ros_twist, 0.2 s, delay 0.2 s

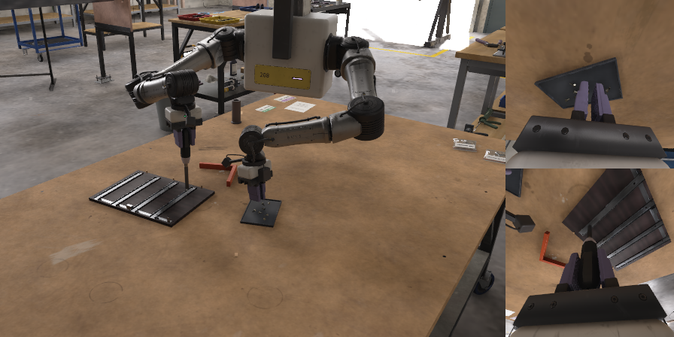R 537 -155 187, 1 0 -100, 77 -64 0, 27. L 518 69 40, 6 13 -99, -92 39 0, 10. Base. Camera 1660 472 705, -85 -31 -43, -35 94 2

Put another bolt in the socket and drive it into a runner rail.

right_twist: {linear: {x: 0.000, y: 0.001, z: 0.002}, angular: {x: 0.00, y: 0.00, z: 0.00}}
right_gripper: {position: 0.000}
left_twist: {linear: {x: 0.000, y: 0.000, z: 0.000}, angular: {x: 0.00, y: 0.00, z: 0.00}}
left_gripper: {position: 0.010}
cmd_vel: {linear: {x: 0.000, y: 0.000}, angular: {z: 0.00}}
